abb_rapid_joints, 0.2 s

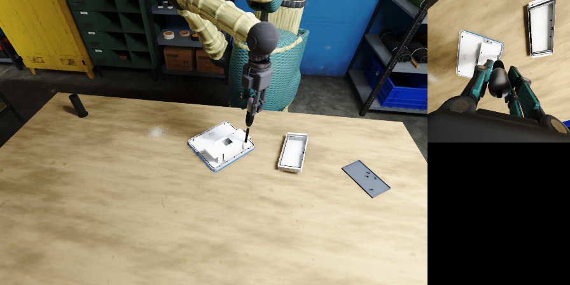R joints 141 3 71 83 -38 -86 -92, 602 228 247, 0 -1 -100, 33 94 -1, 32. Torso joints 301. Base. Camera 1209 475 750, -57 -38 -73, -55 83 -1
MoveAbsJ [140.9,2.7,71.0,83.0,-38.1,-86.0,-91.5], vmax, fine, tool0;
g_MoveTo 32.5;
Set_torso [301.4];
Set_base [0.0,0.0,0.0];

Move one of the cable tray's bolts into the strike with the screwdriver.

MoveAbsJ [140.4,2.5,70.4,84.1,-38.6,-84.2,-91.2], vmax, fine, tool0;
g_MoveTo 0.2;
